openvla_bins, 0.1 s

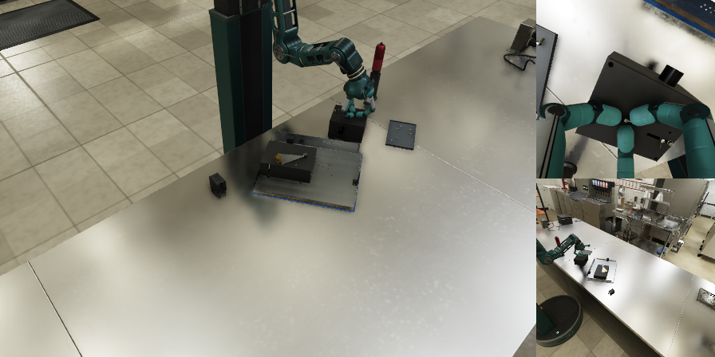R 300 -220 1466, 0 72 70, -93 -26 26, 12, tips 0 -15 136, 13 7 136, -13 7 136. Base. Camera 932, 0 -72 -69

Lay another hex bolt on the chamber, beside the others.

128 128 128 128 128 128 22 128 128 128 128 128 128 128 128 128 128 128 128
